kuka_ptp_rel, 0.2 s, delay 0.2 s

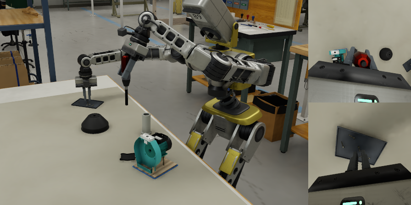R joints 33 80 -33 70 82 -87 -74, 372 -604 35, -1 0 -100, -86 51 0, 11. L joints 104 1 -64 64 69 -100 44, 550 -42 344, 47 -13 -87, -26 -96 0, 30. Torso joints 312. Base. Camera 1278 920 724, -62 -68 -38, -74 67 1

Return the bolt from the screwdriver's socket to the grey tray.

R: PTP_REL {A1 0.33, A2 0.19, A3 0.18, A4 0.20, A5 0.01, A6 -0.56, A7 0.07}
L: GRIP(20.0)
